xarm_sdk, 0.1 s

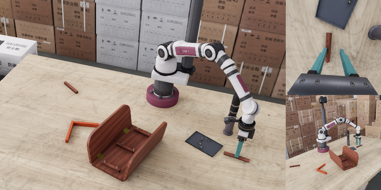R 305 411 29, 0 0 -100, -99 14 0, 44. Camera 1606 226 1195, -79 -16 -59, -25 97 7
arm.set_servo_cartesian([304.9, 410.7, 29.1, -179.8, 0.1, -98.0])
arm.set_gripper_position(468)

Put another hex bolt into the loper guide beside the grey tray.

arm.set_servo_cartesian([299.8, 410.9, 31.1, -180.0, 0.1, -97.9])
